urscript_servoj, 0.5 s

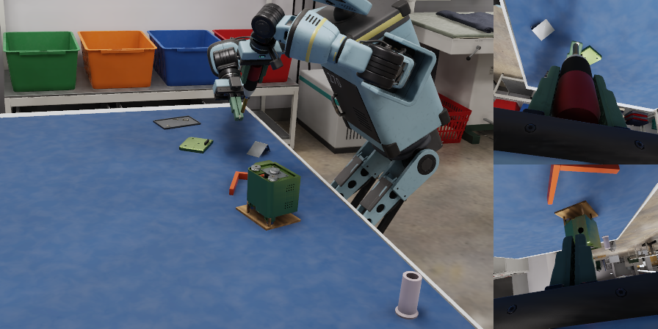R joints 106 13 -76 87 -88 53 -22, 519 143 175, 1 77 -64, -100 1 0, 2. L joints 141 55 -92 93 -54 85 -49, 517 237 317, -1 -50 -86, 100 -1 0, 37. Torso joints 364. Base. Camera 1150 2005 807, -31 -87 -37, -95 32 5
servoj([1.8519, 0.2199, -1.3208, 1.5255, -1.5288, 0.9168, -0.3775]) # right
rq_move(251) # right
servoj([2.4661, 0.9629, -1.6024, 1.6310, -0.9373, 1.4859, -0.8516]) # left
rq_move(169) # left
set_torso([0.364])
set_base([0.000, 0.000, 0.0000])

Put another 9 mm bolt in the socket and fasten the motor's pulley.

servoj([1.8738, 0.2046, -1.3135, 1.5248, -1.5272, 0.9282, -0.3529]) # right
rq_move(248) # right
servoj([2.4673, 0.9635, -1.6012, 1.6306, -0.9356, 1.4868, -0.8513]) # left
rq_move(255) # left
set_base([0.000, 0.000, 0.0001])
